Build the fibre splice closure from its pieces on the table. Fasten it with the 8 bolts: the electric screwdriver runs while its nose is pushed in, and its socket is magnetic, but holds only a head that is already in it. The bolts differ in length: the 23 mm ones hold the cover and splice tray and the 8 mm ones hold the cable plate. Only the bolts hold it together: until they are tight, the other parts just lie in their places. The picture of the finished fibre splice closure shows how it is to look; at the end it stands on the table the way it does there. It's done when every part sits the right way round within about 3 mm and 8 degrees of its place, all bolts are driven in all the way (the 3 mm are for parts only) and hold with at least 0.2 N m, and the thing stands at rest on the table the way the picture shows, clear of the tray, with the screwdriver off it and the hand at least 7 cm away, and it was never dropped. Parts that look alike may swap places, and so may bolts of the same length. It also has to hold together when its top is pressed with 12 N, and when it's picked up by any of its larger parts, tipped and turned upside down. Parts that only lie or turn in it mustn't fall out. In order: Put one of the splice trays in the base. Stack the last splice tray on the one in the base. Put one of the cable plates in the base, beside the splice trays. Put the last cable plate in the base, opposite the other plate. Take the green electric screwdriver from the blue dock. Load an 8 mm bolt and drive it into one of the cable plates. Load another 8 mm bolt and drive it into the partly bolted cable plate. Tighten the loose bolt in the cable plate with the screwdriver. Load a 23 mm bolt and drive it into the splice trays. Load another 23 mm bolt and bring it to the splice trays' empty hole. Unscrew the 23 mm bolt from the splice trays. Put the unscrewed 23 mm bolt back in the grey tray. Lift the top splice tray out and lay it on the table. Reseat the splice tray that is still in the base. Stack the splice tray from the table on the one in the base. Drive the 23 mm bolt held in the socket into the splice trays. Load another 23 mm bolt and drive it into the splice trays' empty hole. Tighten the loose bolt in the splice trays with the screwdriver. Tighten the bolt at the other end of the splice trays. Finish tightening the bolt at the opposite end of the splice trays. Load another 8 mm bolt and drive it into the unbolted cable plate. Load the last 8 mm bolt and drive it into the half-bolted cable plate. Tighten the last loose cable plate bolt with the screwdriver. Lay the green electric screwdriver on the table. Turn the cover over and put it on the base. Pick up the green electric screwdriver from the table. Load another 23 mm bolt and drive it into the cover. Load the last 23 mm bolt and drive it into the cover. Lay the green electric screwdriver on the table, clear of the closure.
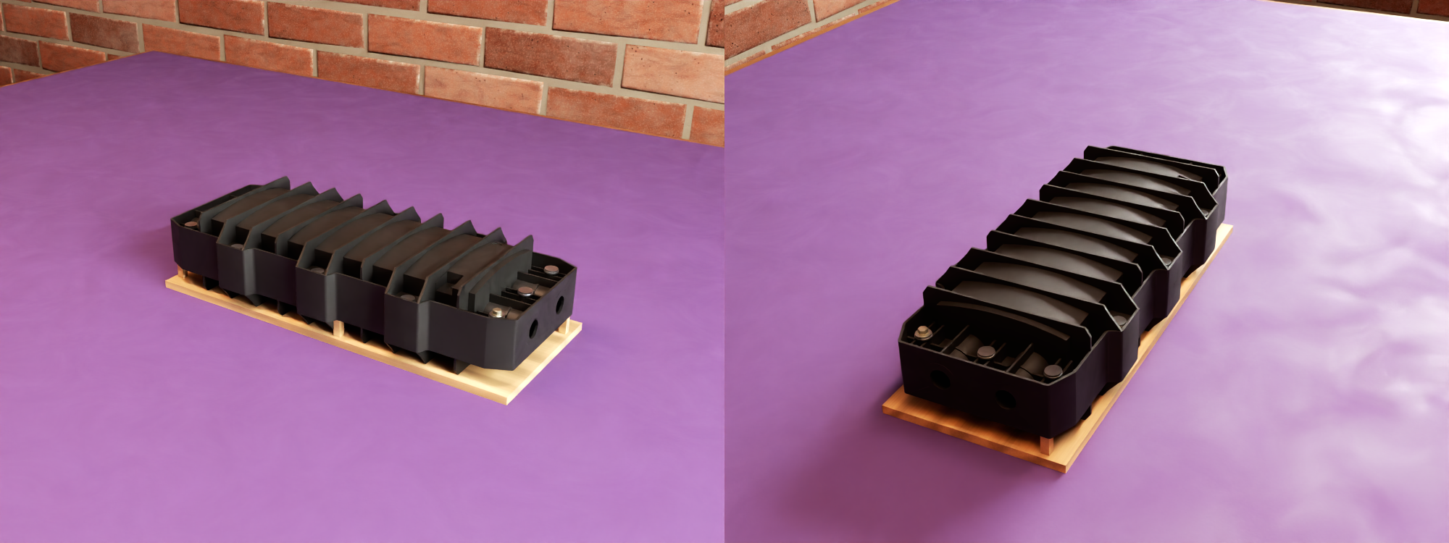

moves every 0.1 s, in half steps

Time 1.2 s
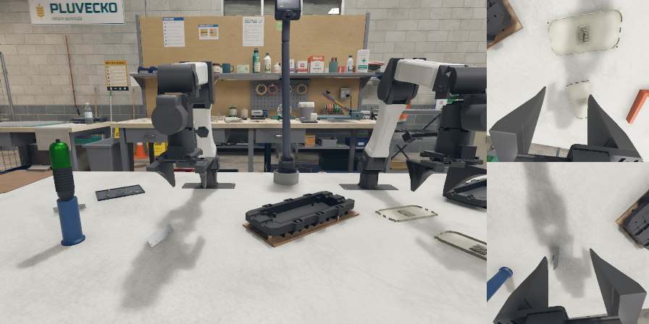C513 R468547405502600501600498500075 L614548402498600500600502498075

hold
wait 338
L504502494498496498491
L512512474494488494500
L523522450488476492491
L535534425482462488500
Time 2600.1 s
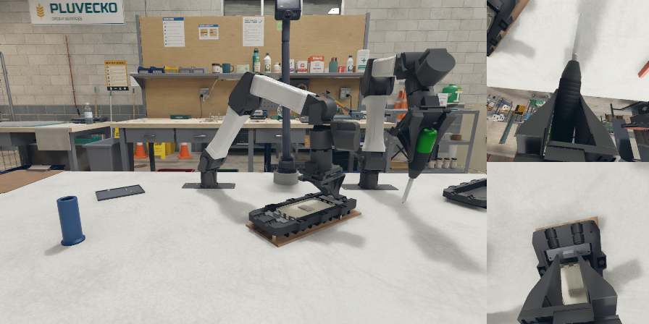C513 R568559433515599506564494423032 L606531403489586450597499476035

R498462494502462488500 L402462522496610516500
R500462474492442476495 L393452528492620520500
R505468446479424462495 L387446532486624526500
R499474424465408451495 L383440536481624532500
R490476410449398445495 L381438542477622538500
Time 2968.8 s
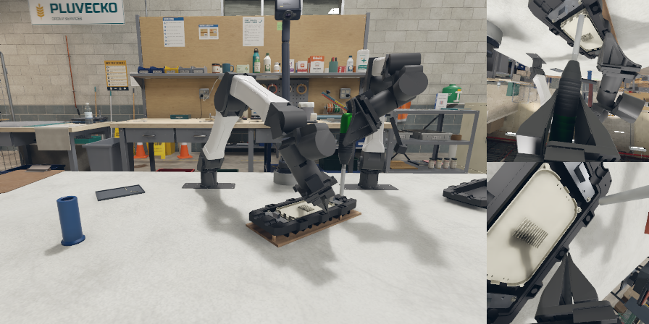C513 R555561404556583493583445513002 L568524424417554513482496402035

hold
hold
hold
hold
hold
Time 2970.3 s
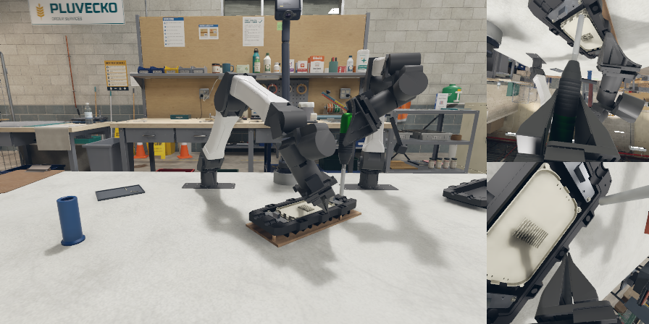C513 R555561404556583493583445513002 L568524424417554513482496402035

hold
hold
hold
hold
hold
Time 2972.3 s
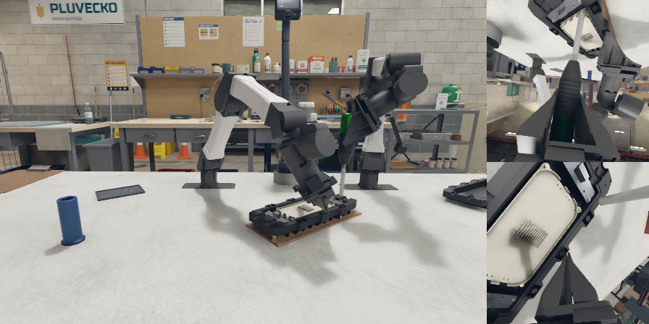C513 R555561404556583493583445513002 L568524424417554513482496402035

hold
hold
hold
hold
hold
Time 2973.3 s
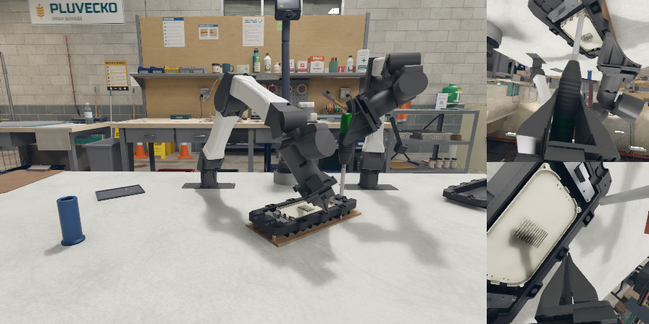C513 R555561404556583493583445513002 L568524424417554513482495402035

hold
hold
hold
hold
hold
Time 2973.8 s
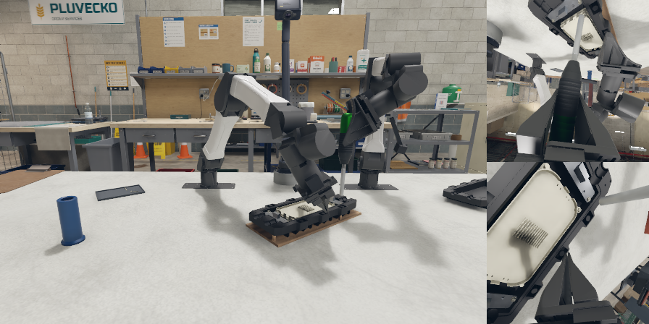C513 R555561404556583493583445513002 L568524424417554513482495402035

hold
hold
hold
hold
hold
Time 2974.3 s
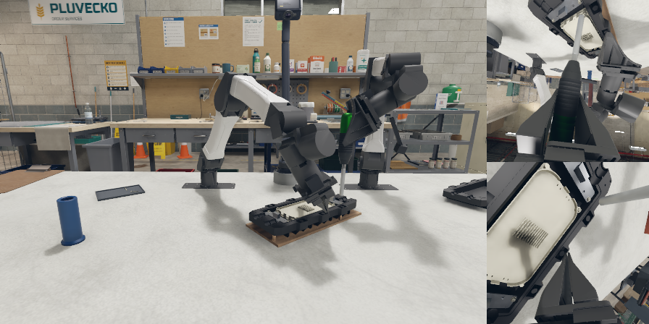C513 R555561404556583493583445513002 L568524424417554513482495402035

hold
hold
hold
hold
hold
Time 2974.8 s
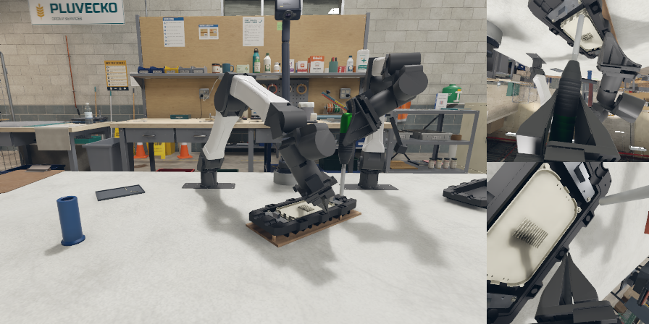C513 R555561404556583493583445513002 L568524424417554513482495402035

hold
hold
hold
hold
hold
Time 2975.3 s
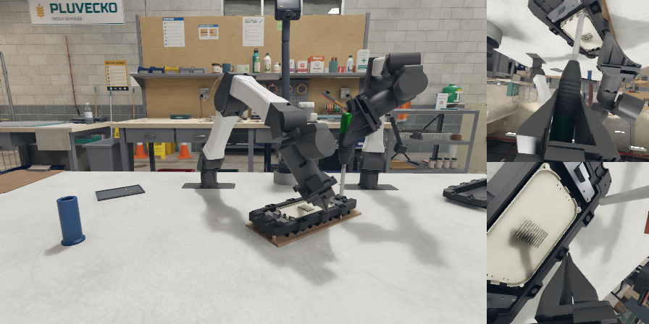C513 R555561404556583493583445513002 L568524424417554513482495402035

hold
hold
hold
hold
hold
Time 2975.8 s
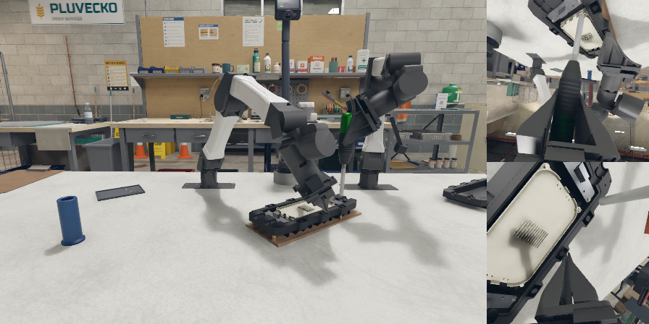C513 R555561404556583493583445513002 L568524424417554513482495402035

hold
hold
hold
hold
hold
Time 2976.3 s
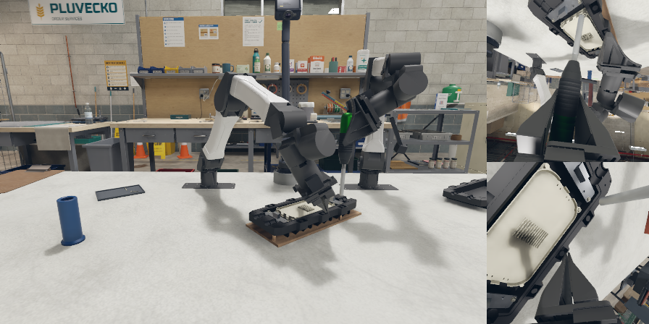C513 R555561404556583493583445513002 L568524424417554513482495402035

hold
hold
hold
hold
hold
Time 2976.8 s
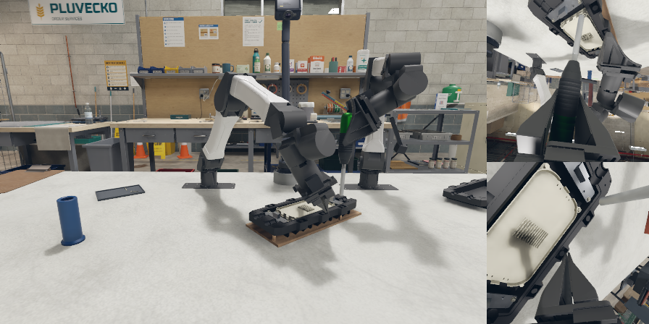C513 R555561404556583493583445513002 L568524424417554513482495402035

hold
hold
hold
hold
hold
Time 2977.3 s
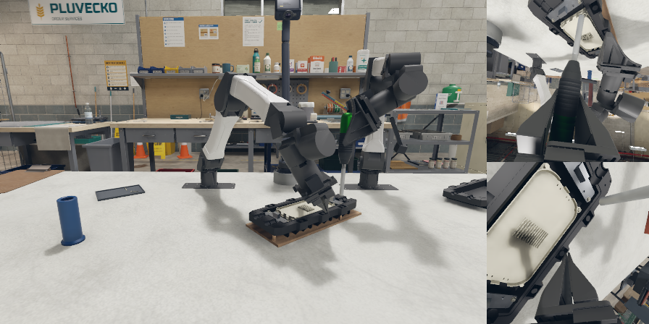C513 R555561404556583493583445513002 L568524424417554513482495402035

hold
hold
hold
hold
hold
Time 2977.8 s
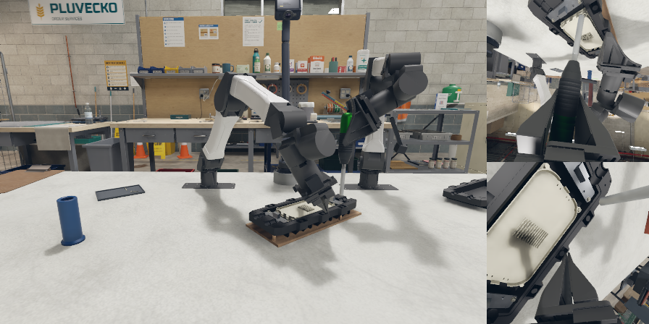C513 R555561404556583493583445513002 L568524424417554513482495402035

hold
hold
hold
hold
hold
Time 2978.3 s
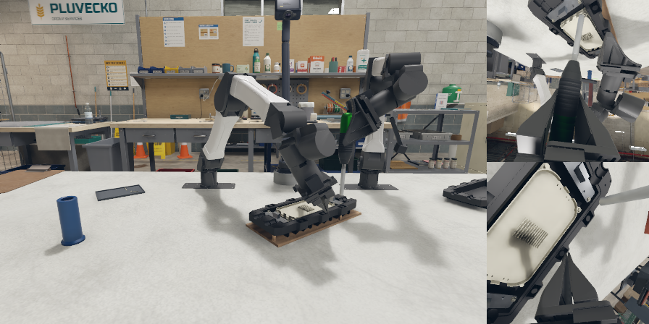C513 R555561404556583493583445513002 L568524424417554513482495402035

hold
hold
hold
hold
hold
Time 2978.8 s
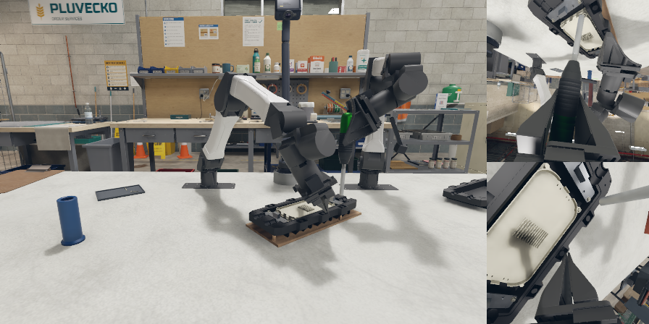C513 R555561404556583493583445513002 L568524424417554513482495402035

hold
hold
hold
hold
hold
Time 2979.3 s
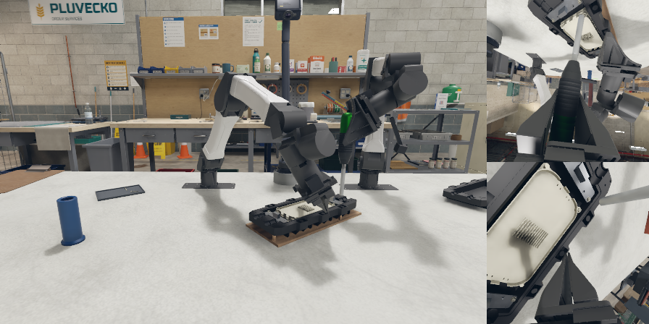C513 R555561404556583493583445513002 L568524424417554513482495402035

hold
hold
hold
hold
hold
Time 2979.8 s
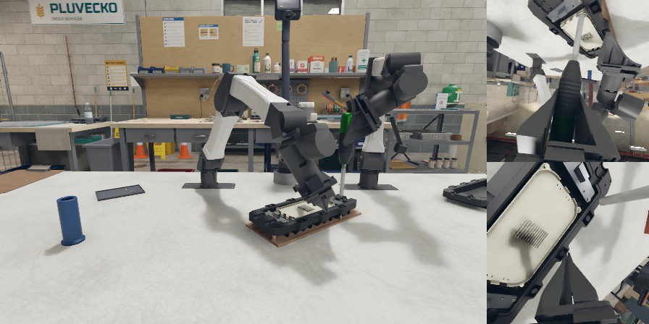C513 R555561404556583493583445513002 L568524424417554513482495402035

hold
hold
hold
hold
hold
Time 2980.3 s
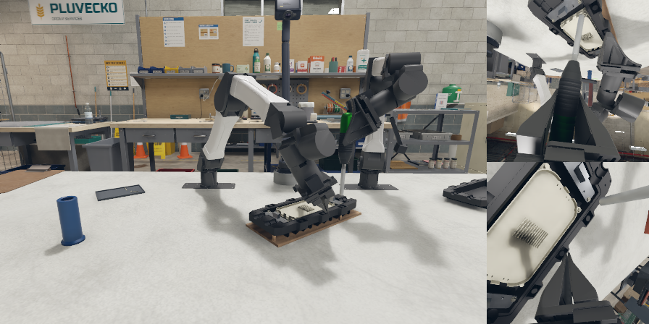C513 R555561404556583493583445513002 L568524424417554513482495402035

hold
hold
hold
hold
hold
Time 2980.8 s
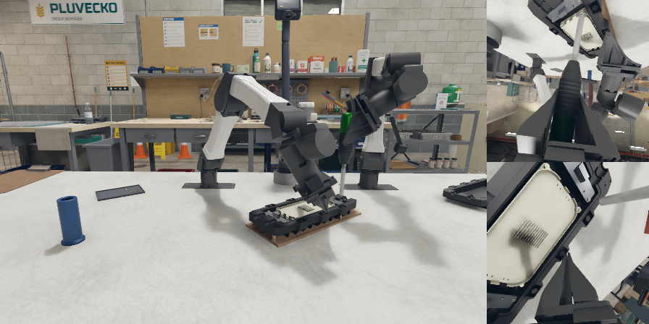C513 R555561404556583493583445513002 L568524424417554513482495402035

hold
hold
hold
hold
hold
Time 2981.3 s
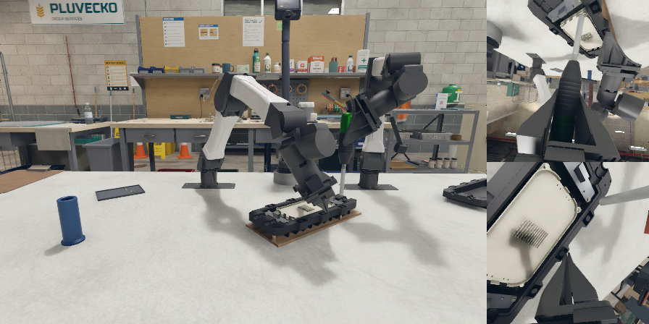C513 R555561404556583493583445513002 L568524424417554513482495402035

hold
hold
hold
hold
hold
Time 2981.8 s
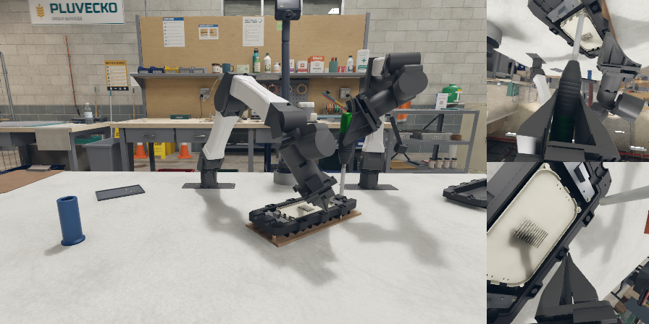C513 R555561404556583493583445513002 L568524424417554513482495402035

hold
R478550518508502518500 L494470502496498504500
R488500518508500510500 L500482504508494494500
R496462520506500504500 L514484510514484478500
R502432520504500498500 L530478517517472460500
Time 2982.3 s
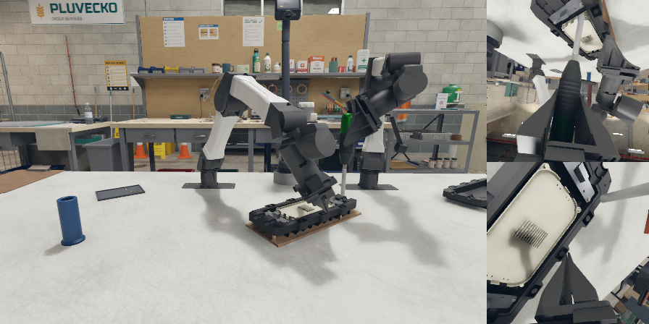C513 R555560404556583493583445513002 L569524425418556513484499401035

R506414516502500496500 L548474519517458444500
R510404506496500492500 L564474517515444432500
R510406500492500492500 L576486513513436424500
R506418498492498492500 L582504505513434422500
R504434500492498492500 L592528504517434422500
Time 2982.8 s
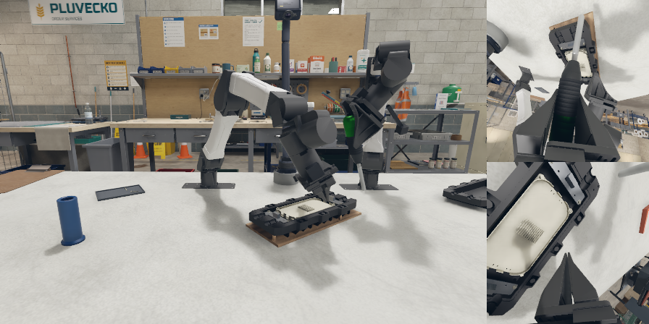C513 R555552404556582494582445513002 L577525427442582504509512401035

R504448500 L604552506523436424500
L612572510529440425500
L618590520537444425500
L623598534545446421500
R504458504 L631590544548448417500
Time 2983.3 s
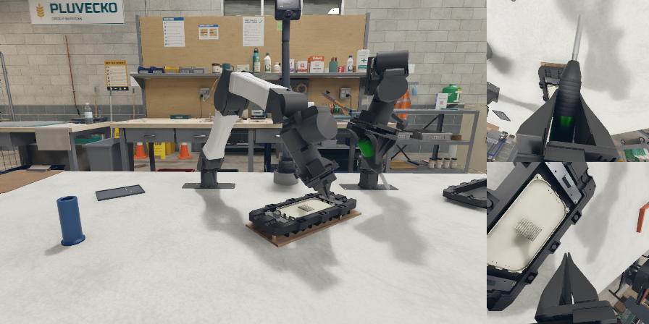C513 R555551404556582493582445513002 L593538428479598506545515412035

L635576552546450411500
L639564559544456407500
L637556562540460407500
L633550562536466411500
L617546558531474421500
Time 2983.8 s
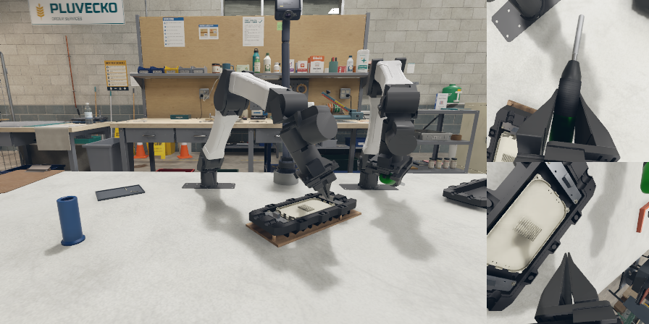C513 R555551404556582493582445513002 L614553436519593531571508430035

L595546550527482434500
L567548535519490452500
L544550525515496468500
L526544518510498480500
L514538516508498488500
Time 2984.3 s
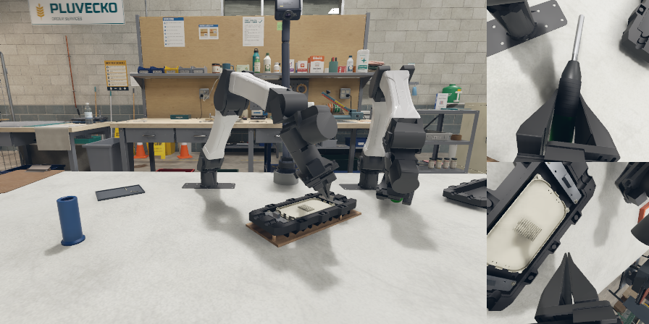C513 R555551404556582493582445513002 L624563442538581544577499436035

L510528516508500492500
L510518518510500492500
L510510518
L510504518
L508506516508500494500
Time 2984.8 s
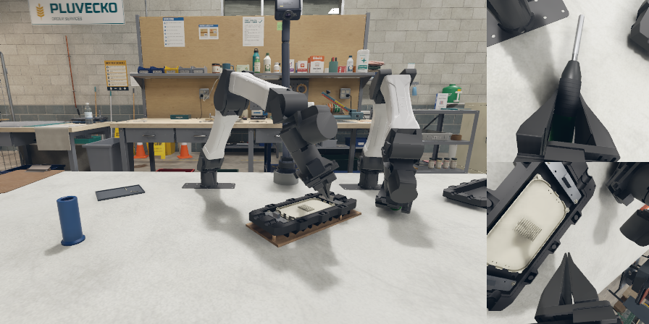C513 R555551404556582493582445513002 L624568443538581545577499437035

L506510512506498496500
L502514508504498496500
L498522504500498498500
L498524502498498500500
L498524502
hold
L498524502
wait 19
L498518500
L498504498498500500500
L498498498498500500514
L498496498498500500504
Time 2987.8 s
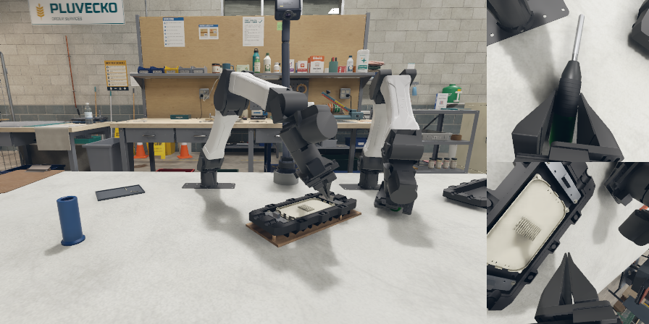C513 R555551404557582493582445514002 L624569443538581544577499436049

hold
hold
hold
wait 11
L498498498498500500511
hold
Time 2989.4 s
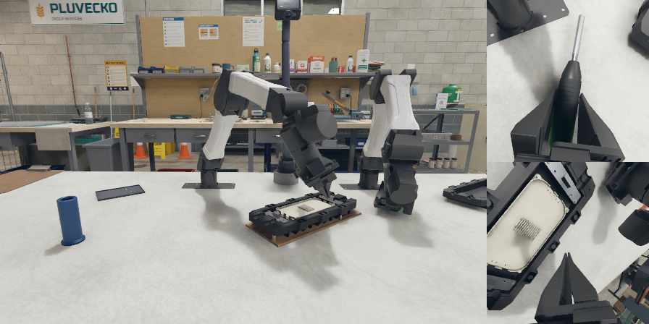C513 R555551404557582493582445514002 L624569443538581544577499436050

hold
hold
L498498498498500500514
hold
hold
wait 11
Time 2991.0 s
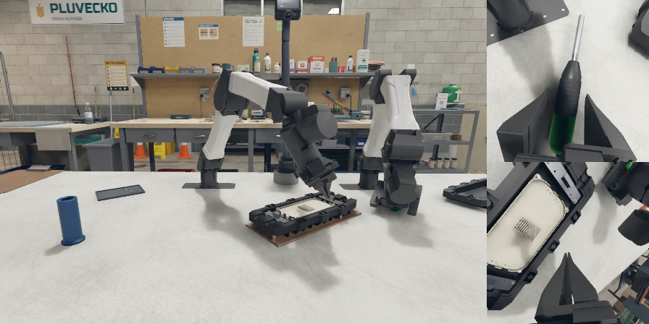C513 R555551404557582493582444514002 L624569443538581544577499436064

hold
hold
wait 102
L498496498
L496486500500498502500
L494474502500498504500
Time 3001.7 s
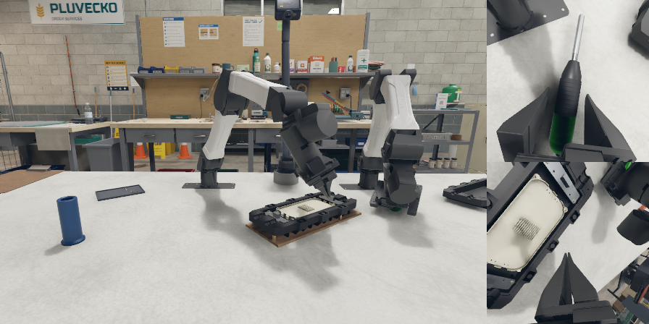C513 R556550404557582493582444514002 L624569442538581544577499436064

L494462504
L496450504502498504500
L500434500500498500500
L504422498496498496503
L504414496488498494500
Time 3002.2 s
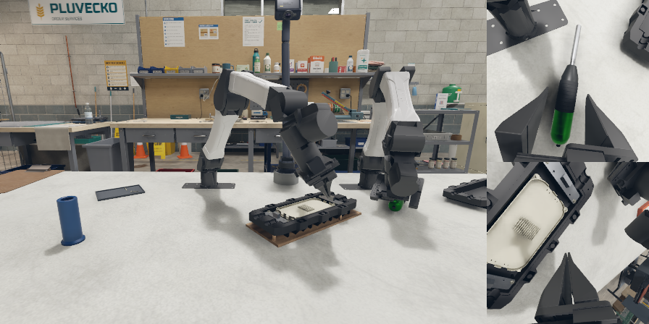C513 R556550404557582493582444514002 L624562442538581545577499436067

L504408496478496492489
L506410490466484489500
L512422484456468487491
L517450470454446489500
L523482458454424493495
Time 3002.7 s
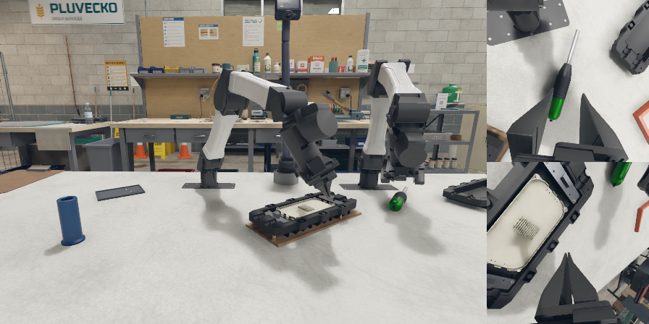C513 R556550404557582493582444514002 L624551440534588533585486450045

L539502451458406493500
L549512445458396493500
L557518441460392491500
L565522439462390491500
L575522441466390491500
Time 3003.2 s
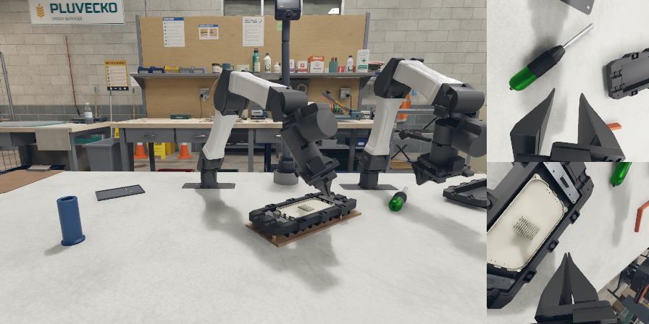C513 R556550404557582493582444514002 L636552433521593531596475511045

L583520443466390489500
L593518448468390489500
L601518452468390487500
L611518460470390487500
L621520468470390487500
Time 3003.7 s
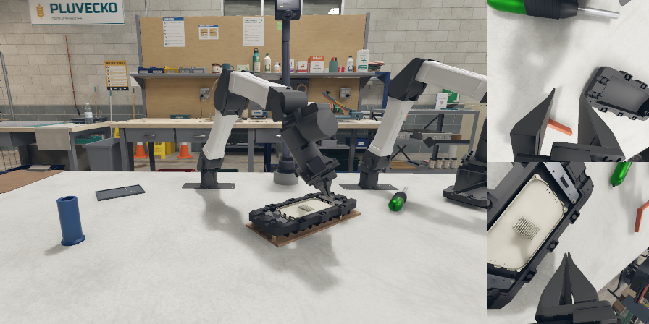C513 R556550404557582493582444514002 L656553428510596525567475570045

L628518478472390487500
L636516486472390487500
L640514501474392486500
L640512515474396486500
L640512529476400486500
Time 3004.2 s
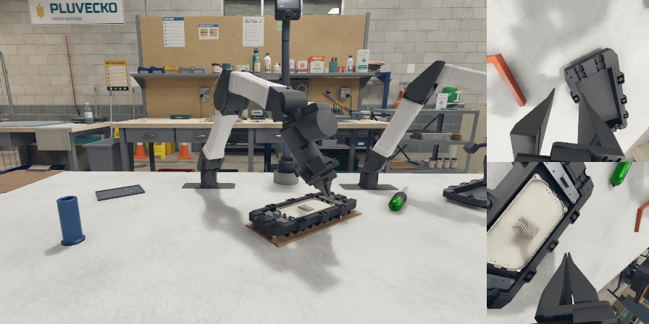C513 R556550404557582493582444514002 L681555431506598517509483598045

L639510537478404486500
L637512540478410486500
L631516540480420486500
L611520538482434488500
L587524534486450490500
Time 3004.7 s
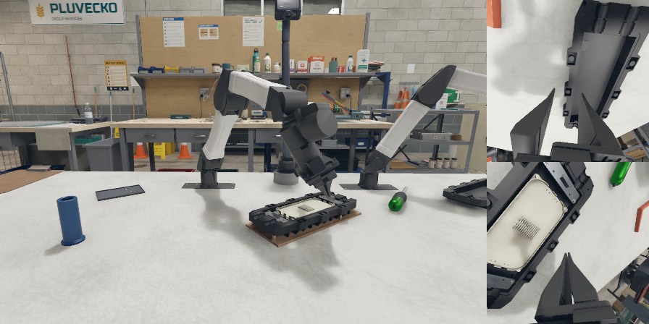C513 R556550404557582492582444514002 L701555442508599512463492593045

L552530525490468498500
L520536516494482504500
L504534506496490506500
hold
hold
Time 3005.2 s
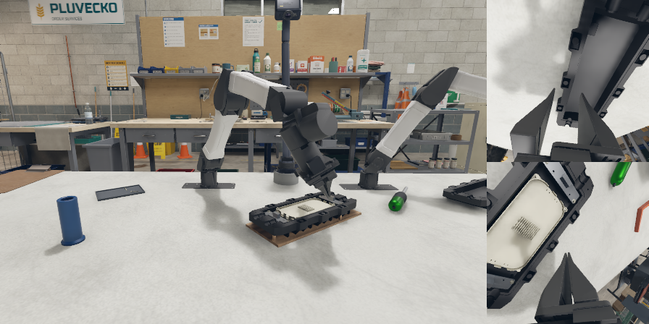C513 R556550404557582492582444514002 L707558447507599511452494587045

hold
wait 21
L500528492498500504500
L504534486496504502500
L506548482496506500500
L504562482
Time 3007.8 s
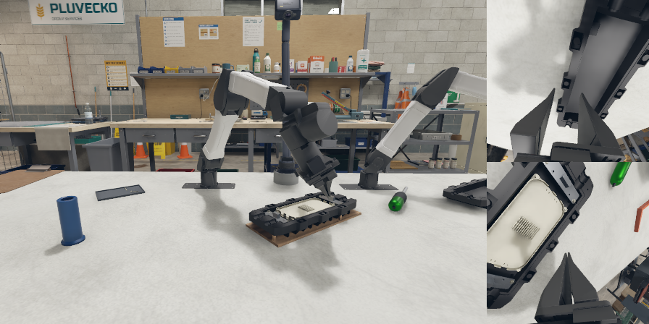C513 R556550404557582492582444514002 L707559446508599510452495588045

L500570486496506502500
L496572488498506506500
L492566490
L492554494498504508500
L490542496
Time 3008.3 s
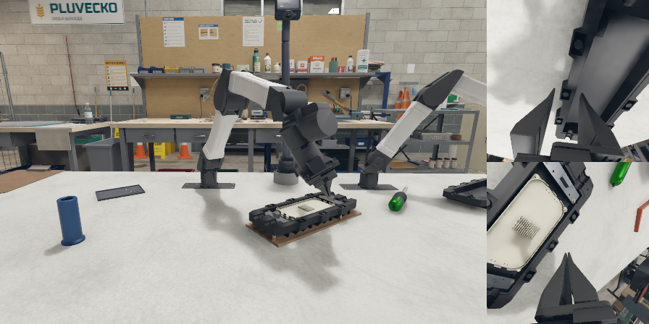C513 R556550404557582492582444514002 L707567446508599510453494588045

hold
L492526496498504506500
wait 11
L494522494
hold
hold
hold
hold
hold
hold
hold
hold
hold
L494522494498502506460
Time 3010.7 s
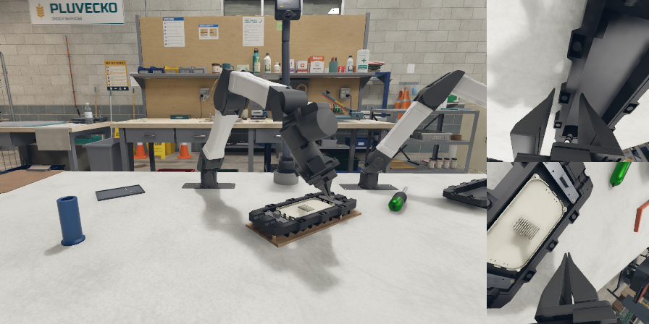C513 R556550404557582492582444514002 L706568446507599510453494588045

L494522494498502506460
L494522494498502506462
hold
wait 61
R500476508500500496500
R500492516516502496500
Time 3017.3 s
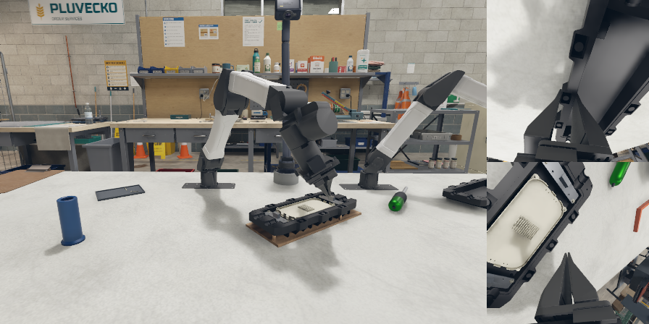C513 R556549403557582492582444514002 L707568446507599510453495588023

R498512524534504497500
R497526534554508497500
R499540536568512497500
R497554530574514499500
R496558526572514499500
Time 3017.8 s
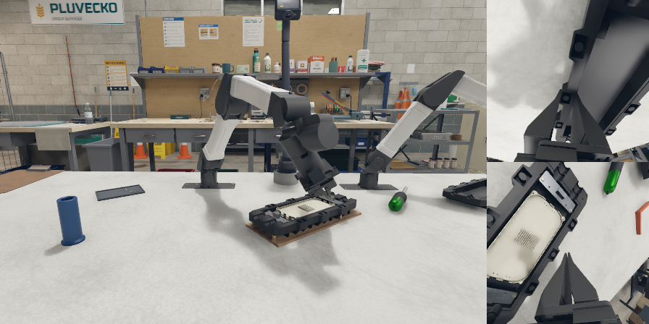C513 R556553406559580507580441500002 L707568446507599510453495588023

R500548514556512501500
R502534504
R502518500
R502506500516506498500
hold
